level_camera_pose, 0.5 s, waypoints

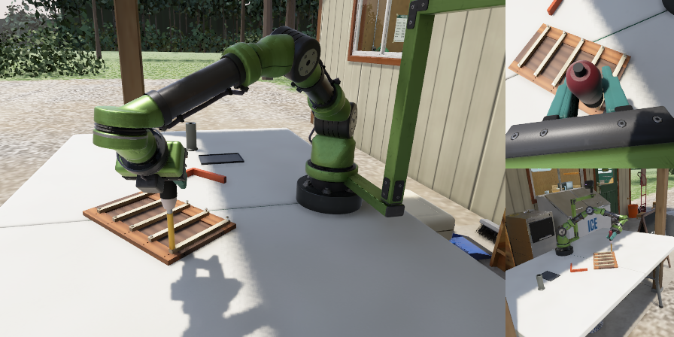R -144 230 593, 6 61 79, 100 -3 -6, 34. Camera 382, 1 33 94, 100 -2 0
R464557398506561579600497494034

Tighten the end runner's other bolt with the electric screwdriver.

R464559398506561579600497494025
